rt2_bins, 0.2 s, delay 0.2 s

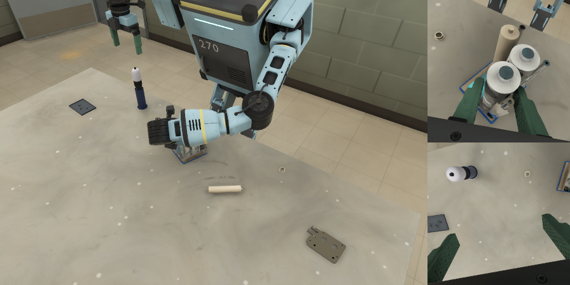R 358 -243 361, 0 0 -100, 0 100 0, 110. L 422 57 107, -69 -18 -70, -25 97 0, 39. Base. Camera 1040 637 853, -60 -43 -67, -58 81 0

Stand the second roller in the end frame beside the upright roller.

0 128 128 128 128 128 128 0 134 131 152 129 126 128 157 128 128 128
